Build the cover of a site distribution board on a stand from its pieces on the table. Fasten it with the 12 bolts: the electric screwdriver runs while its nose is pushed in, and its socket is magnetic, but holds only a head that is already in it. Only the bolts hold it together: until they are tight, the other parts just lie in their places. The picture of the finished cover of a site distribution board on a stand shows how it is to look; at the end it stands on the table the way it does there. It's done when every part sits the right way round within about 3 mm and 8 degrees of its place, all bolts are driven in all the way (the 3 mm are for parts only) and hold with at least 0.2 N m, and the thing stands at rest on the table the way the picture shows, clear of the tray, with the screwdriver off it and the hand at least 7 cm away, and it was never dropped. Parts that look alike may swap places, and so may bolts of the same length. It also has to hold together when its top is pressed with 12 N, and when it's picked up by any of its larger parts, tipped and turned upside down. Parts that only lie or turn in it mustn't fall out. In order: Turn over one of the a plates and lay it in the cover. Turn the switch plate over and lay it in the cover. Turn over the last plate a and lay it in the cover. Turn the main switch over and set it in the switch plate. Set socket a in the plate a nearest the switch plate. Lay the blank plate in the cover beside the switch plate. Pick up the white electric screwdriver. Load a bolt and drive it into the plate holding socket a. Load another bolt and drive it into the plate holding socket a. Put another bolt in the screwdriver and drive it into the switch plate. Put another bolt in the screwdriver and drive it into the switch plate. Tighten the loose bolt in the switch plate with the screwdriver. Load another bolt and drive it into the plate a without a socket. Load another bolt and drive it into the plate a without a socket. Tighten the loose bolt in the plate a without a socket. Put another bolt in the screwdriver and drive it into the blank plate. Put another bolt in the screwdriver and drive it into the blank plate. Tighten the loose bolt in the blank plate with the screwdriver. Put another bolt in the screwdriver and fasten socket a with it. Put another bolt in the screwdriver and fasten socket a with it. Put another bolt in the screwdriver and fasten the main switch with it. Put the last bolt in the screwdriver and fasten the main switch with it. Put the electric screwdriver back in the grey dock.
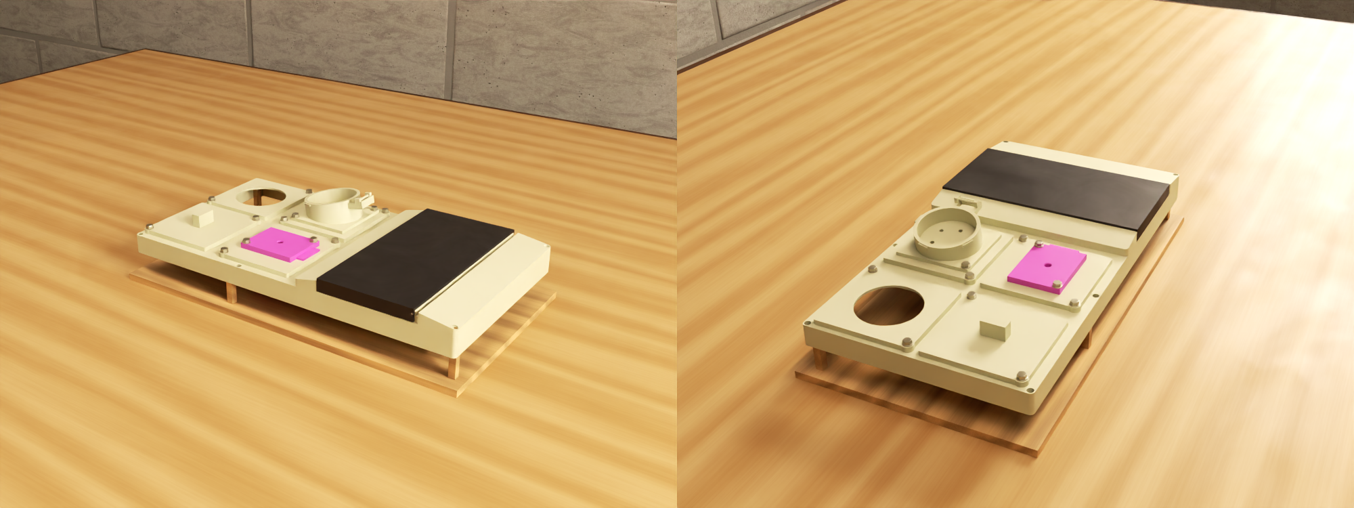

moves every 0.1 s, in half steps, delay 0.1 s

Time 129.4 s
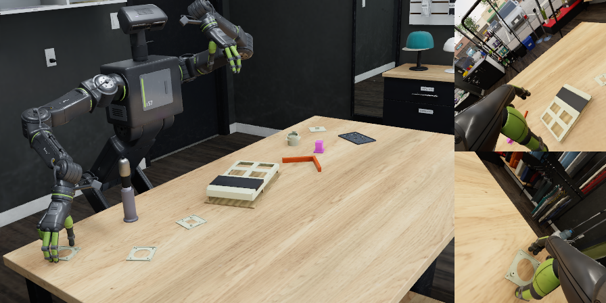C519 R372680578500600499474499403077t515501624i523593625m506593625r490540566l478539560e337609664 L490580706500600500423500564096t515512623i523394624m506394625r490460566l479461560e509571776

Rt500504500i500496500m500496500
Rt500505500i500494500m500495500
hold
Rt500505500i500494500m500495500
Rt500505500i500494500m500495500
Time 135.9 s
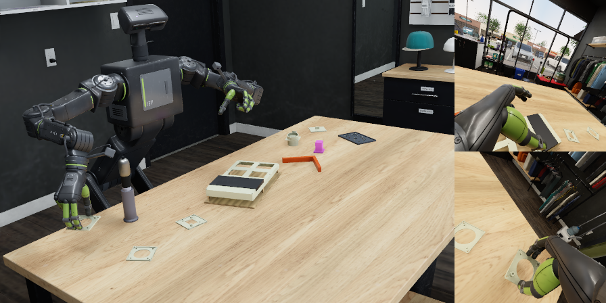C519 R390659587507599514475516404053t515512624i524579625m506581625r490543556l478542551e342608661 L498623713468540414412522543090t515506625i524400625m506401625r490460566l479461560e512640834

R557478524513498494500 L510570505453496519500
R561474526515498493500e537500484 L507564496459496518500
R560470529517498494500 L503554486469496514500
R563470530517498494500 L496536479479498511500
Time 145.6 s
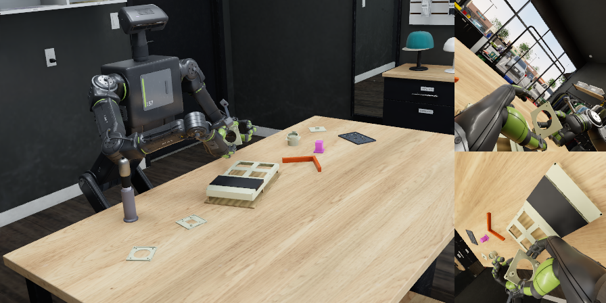C519 R492639689533503594520598490053t515512624i524579625m506581625r490543556l478542551e400635665 L499639707467498406407521532090t515506625i524400625m506401625r490460566l479461560e482669831

L494496483
L492496475
L490496469
L487496468497500499500e497504464
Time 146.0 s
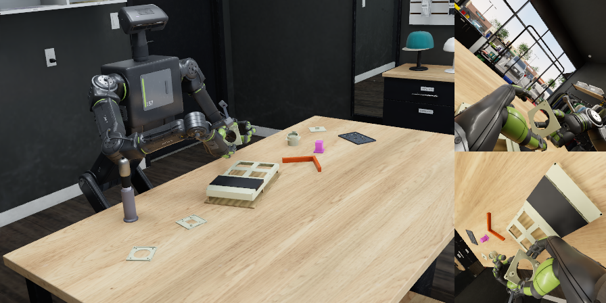C519 R493639689533503594520598490053t515512624i524579625m506581625r490543556l478542551e400635665 L497639702467498406408521532090t515506625i524400625m506401625r490460566l479461560e481670827

L488498472
L492496479
L493496485
L494496490
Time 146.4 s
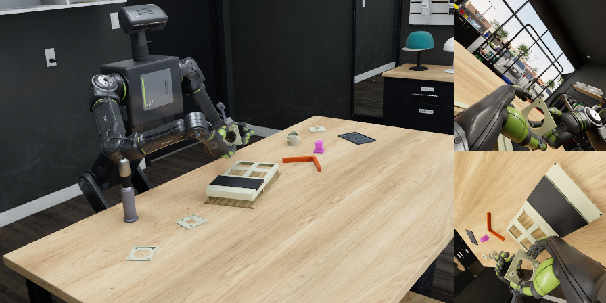C519 R492639689533503594520598490053t515512624i524579625m506581625r490543556l478542551e400635665 L495638696467497406408522531090t515506625i524400625m506401625r490460566l479461560e480671820

L495498491
L496498493
L498498497
L499498498
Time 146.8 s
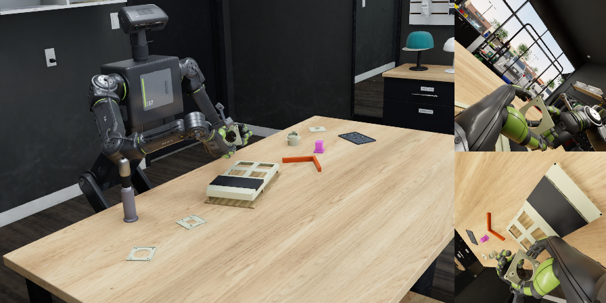C519 R492639689533503594520598490053t515512624i524579625m506581625r490543556l478542551e400635665 L495638694467497406408522531090t515506625i524400625m506401625r490460566l479461560e480671818

hold
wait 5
Lt500496500i500505500m500505500
hold
Lt500496500i500505500m500505500
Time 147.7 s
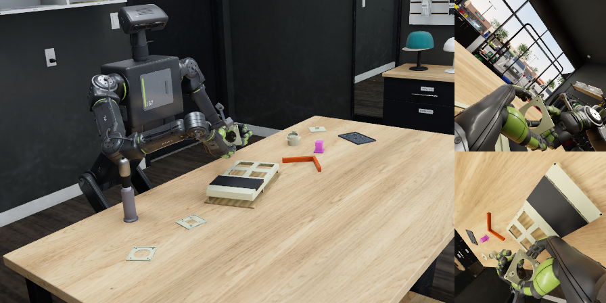C519 R492639689533503594520598490053t515512624i524579625m506581625r490543556l478542551e400635665 L495638694467497406408522531085t515503625i524404625m506403625r490460566l479461560e480671817

Lt500496500i500505500m500505500
Lt500496500i500505500m500505500
Li500505500m500505500
Lt500497500i500505500m501505500
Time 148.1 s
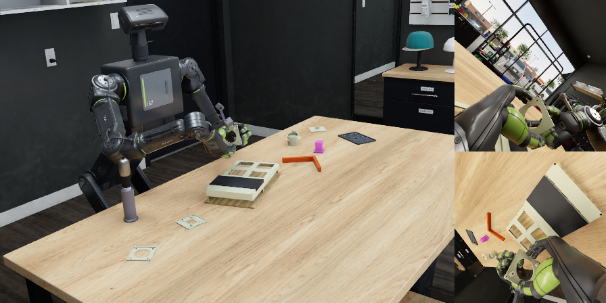C519 R492639689533503594520598490053t515512624i524579625m506581625r490543556l478542551e400635665 L495638694467497406408522531075t515499625i524409625m506409625r490460566l479461560e480671817

Lt500501500i500505500m501505500
Lt499500500i500501500m500501500
Lt500495500i499502500m500501500r500500499l500500499
Lt500493500r500500497l500500497
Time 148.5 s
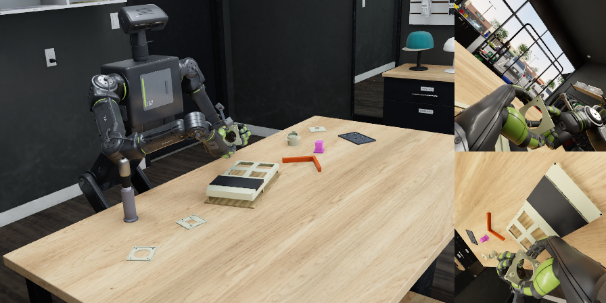C519 R492639689533503594520598490052t514512624i524578625m506581625r490543556l478542551e400635665 L495638694467497406408522531072t515499625i524413625m506412625r490460566l479461560e480671817

Lm500502499
Lt501494500i500503500m500504499r500500497l501500497
Li500504500r500500497l501499498
Lm500503500l500500498
Lr500499498l500499498
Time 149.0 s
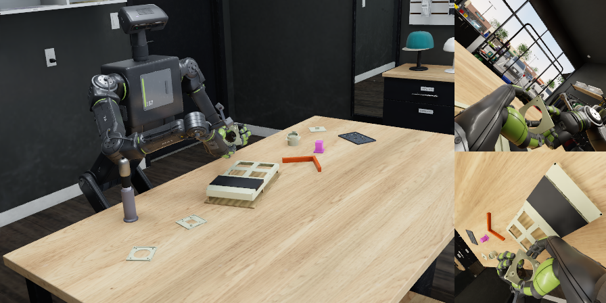C519 R492639689533503594520598490053t515512624i524579625m506581625r490543556l478542551e400635665 L495638694467497406408522531070t515498624i524413625m506412625r490459560l479460554e480671817

Rt501510499 Lr500499498
R498498501t501506500i500500501m500498500r500500501l500500501 Lt500494501
Rt500495501i500509501m500507500r500497503
Rt500486500i500514500m500515500r500498506l501497506
R498498501t500483500i500517500m500516500r500499509l501498505
Rm500510500r500500507l500499503
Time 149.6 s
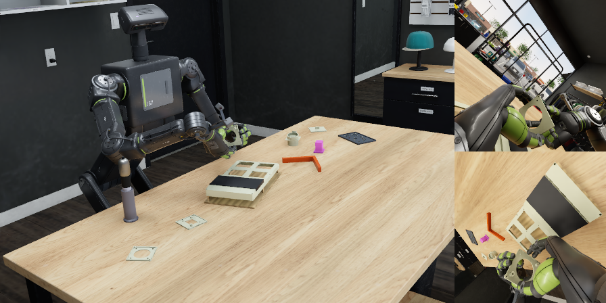C519 R492639689533503594520597490071t515504625i524589626m506591626r490540560l479540555e400635665 L495638694467497406408522531070t515498625i524413625m506412625r490459559l479459554e480671817

R498498501l500500502 Lm499503500
Li500503500
Rl500500502
Rl500500502
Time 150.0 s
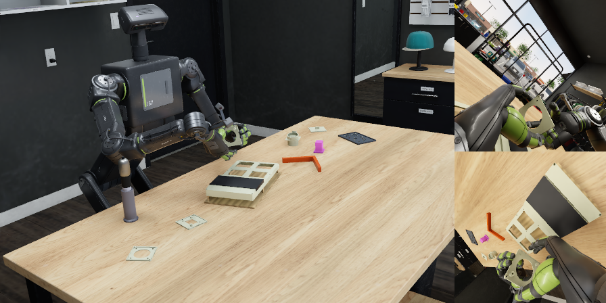C519 R492639688533503594520598490087t515495625i524598626m506598625r490540566l478539558e400635665 L495638694467497406408522531070t515498625i524413625m506412625r490459559l479459554e480671817

hold
R498498497
R495498489
R491498477
R487496468
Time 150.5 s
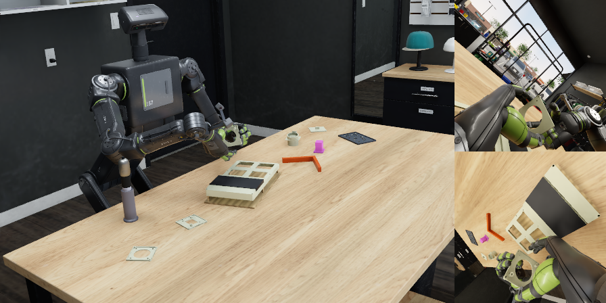C519 R492639687533503594520598490087t515495625i524598626m506598625r490540566l478539559e400634665 L495638694467497406408522531070t515498625i524413625m506412625r490459559l479459554e480671817

R487494463
R485494464
R488494472
R492496484
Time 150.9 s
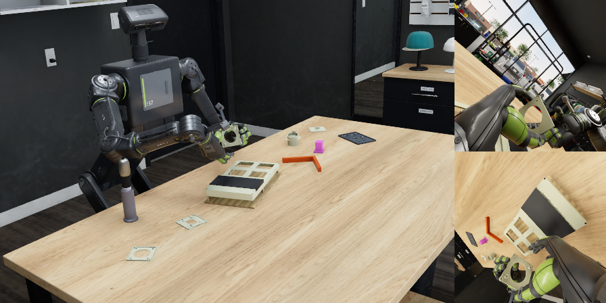C519 R489639678533503594520598490087t515495625i524598626m506598625r490540566l478539559e399632663 L495638694467497406408522531070t515498625i524413625m506412625r490459559l479459554e480671817

R496498493
R497498499
hold
hold
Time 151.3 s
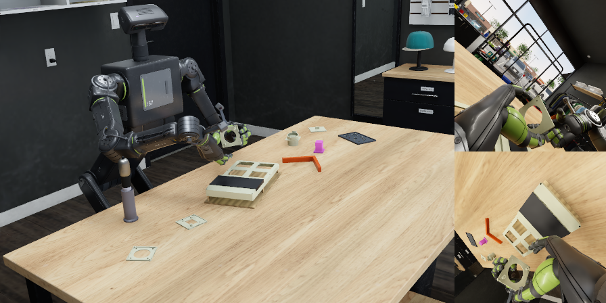C519 R488638677533503594520598490087t515495625i524598626m506598625r490540566l478539559e398632663 L495638694467497406408522531070t515498625i524413625m506412625r490459559l479459554e480671817

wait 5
R498496501497500499500 L499498503502500499500
R491494496492496498500 L503498501508500498500
R479492492485492498500 L508500498516498495500
R463488483472486496500 L513504494526496493500t500494500
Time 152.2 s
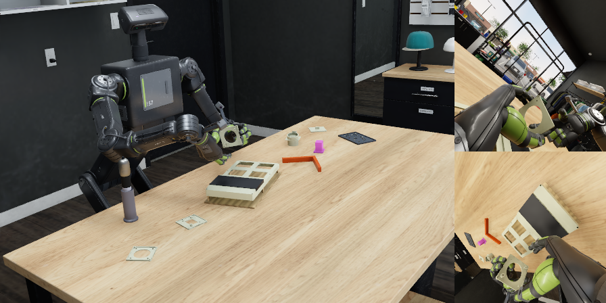C519 R486638675531508595521597485087t515495625i524598626m506598625r490540566l478539559e397630662 L495639693468503405408522532070t515498625i524413625m506412625r490459559l479459554e485668818

R451486474458478493500 L517508494539496490500
R441484468448474492500 L522512494548496487500
R434486465443472491500 L526514493554494485500
R430486466441470492500 L525512492557494486500
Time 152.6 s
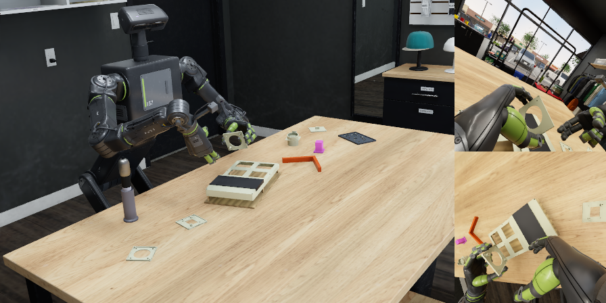C519 R473637668515541590532584456087t515495625i524598626m506598625r490540566l478539559e389624658 L501643692473537411408518535070t515498624i524413625m506412625r490459559l479459554e503654814

R426486468438470491500 L524512490559496485500e561420443
R428484471441470492500 L526512489557496486500
R428484471441470492500 L526512489556494484500
R427486470441470492500e421472494 L525512487556494484500
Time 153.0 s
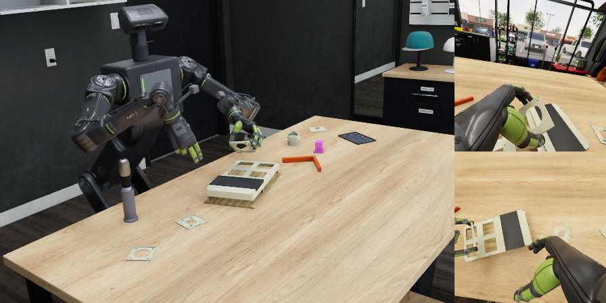C519 R457635659502577564550555433087t515495625i524598626m506598625r490540566l478539559e375618655 L507648690482573434408512538070t515498624i524413625m506412625r490459559l479459554e513639801

R425488469441470492500 L526514484557494486500e511436418
R427488470443470491500 L526516484557494486500
R431488472445472491500 L527516486554494485500
R436490472448476492500 L525518487553494486500
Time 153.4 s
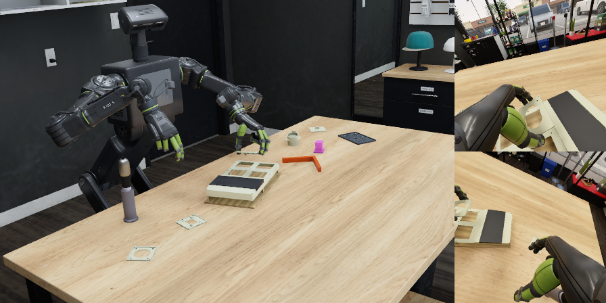C519 R443634651498595530566524429087t515495625i524598626m506598625r490540566l478539559e360614655 L512652688492594466408506538070t515498624i524413625m506412625r490459559l479459554e514629788

R446490477456480494500 L521518489547496488500
R463492485471484494500 L516520492536496490500
R480494494485490498500 L511522495524498493500
R491496501493496500500 L504518500t499494500m501503500
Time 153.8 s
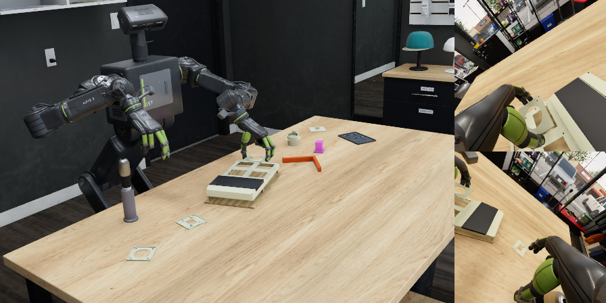C519 R432633645500600501577501436087t515495625i524598626m506598625r490540566l478539559e340607661 L517658686501600499407501537070t515498624i524413625m506413625r490459559l479459554e508621772

L501510502502500499500
hold
R499498503 L498498501t501494501m500503500
hold
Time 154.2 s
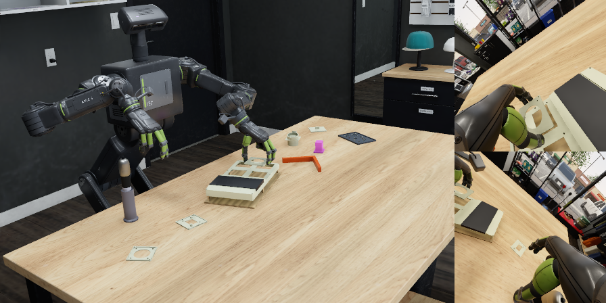C519 R432633645500600500577500436087t515495625i524598626m506598625r490540566l478539559e340606662 L517659686501600500407501537070t514498624i524413625m506412625r490459559l479459554e508621771

hold
hold
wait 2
Lm499503500
L499498503
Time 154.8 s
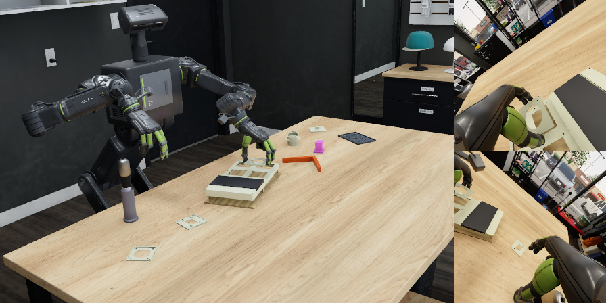C519 R432633645500600500577500436087t515495625i524598626m506598625r490540566l478539559e340606662 L517659686501600500407501537070t515498625i524413625m506413625r490459559l479459554e508621771

hold
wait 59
Lm501503499
hold
hold
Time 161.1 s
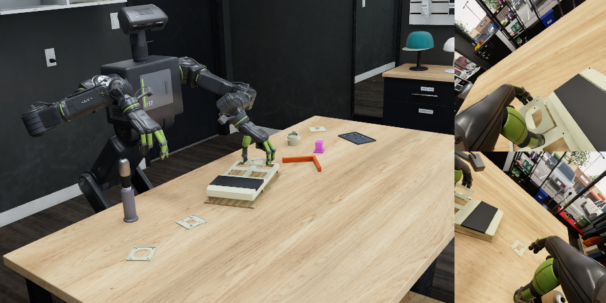C519 R432633645500600500577500436087t515495625i524598626m506598625r490540566l478539559e340606662 L517659686501600499407501537070t515498625i524413625m506413625r490459559l479459554e508621771

hold
L499502503502498499500
L501506502502496499500m499503500
L501514502502494499500
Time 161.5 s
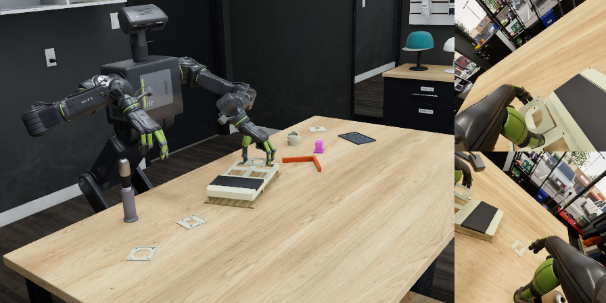C519 R432633645500600500577500436087t515495625i524598626m506598625r490540566l478539559e340606662 L517660686501600500407501536070t515498625i524413625m506413625r490459559l479459554e507622770

L503522501501492497500
L503524501501492497500
L502522499501494497500
L503518501500496500500
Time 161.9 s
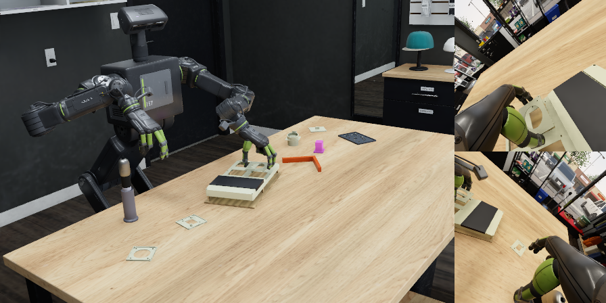C519 R432633645500600500577500436087t515495625i524598626m506598625r490540566l478539559e340606662 L517665686503600501405502531070t515498625i524413625m506413625r490459559l479459554e505624769

L501516502500496500500
L501512502
L499508503e499498498
L499504503
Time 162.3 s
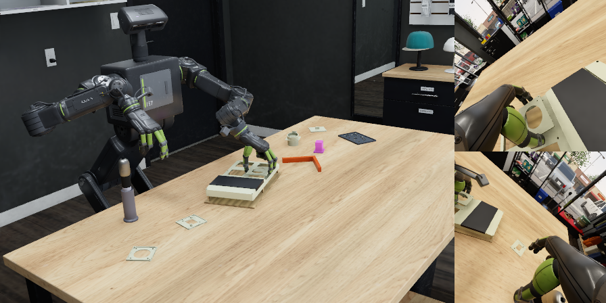C519 R432633645500600500577500436087t515495625i524598626m506598625r490540566l478539559e340606662 L518668685503600502404502528070t515498625i524413625m506413625r490459559l479459554e504625768

L499502503
L499502503
Lt500496500i500502500m500502500
L499500503t500499500i500501500m500501500
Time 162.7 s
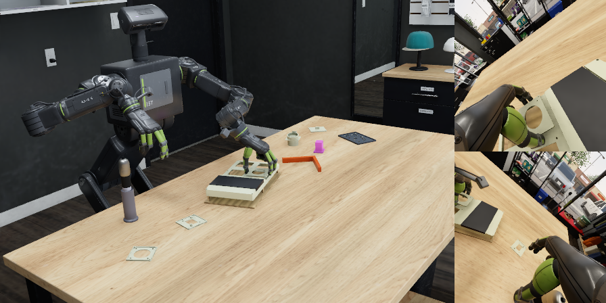C519 R432633645500600500577500436087t515495625i524598626m506598625r490540566l478539559e340606662 L518669685503600502404503529070t515498625i524413625m506413625r490459559l479459554e505625768

Lt500501500i500499500m500499500
Lt500503500i500496500m500496500
Lt500504500i500496500
Lt500503500
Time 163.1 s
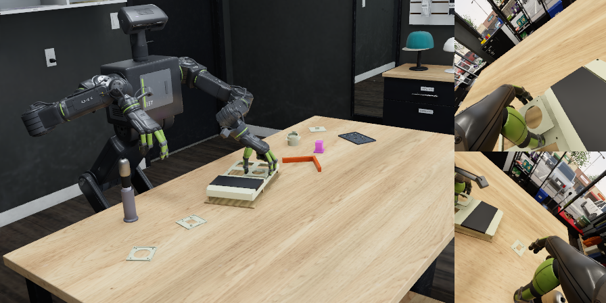C519 R432633645500600500577500436087t515495625i524598626m506598625r490540566l478539559e340606662 L518669685503600502404502529075t515500625i524410625m506410625r490459559l479459554e505625769

Lt500501500i500496500m500496500r500500501l500500501
Lm500497500
Li500497500
hold
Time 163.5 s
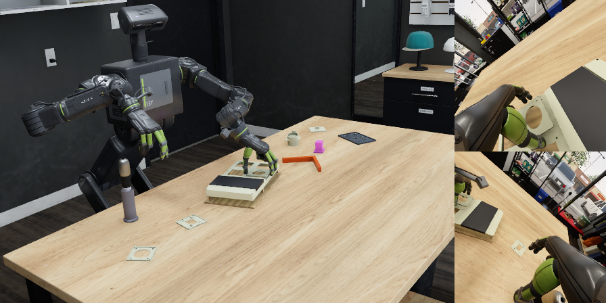C519 R432633645500600500577500436087t515495625i524598626m506598625r490540566l478539559e340606662 L518669685503600502404502529081t515502625i524406625m506406625r490459560l479459555e505625769

L498498504
L495498503
L493498504500500500500
L491498505
